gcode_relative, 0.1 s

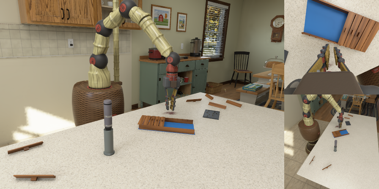R 580 156 93, 0 -1 -100, -53 -85 1, 15. Base. Camera 1303 -709 474, -72 64 -27, 66 75 2

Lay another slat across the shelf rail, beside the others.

G91 G1 X-6.2 Y22.4 Z-0.2 A0.1 B0.0 C4.9 S26.9
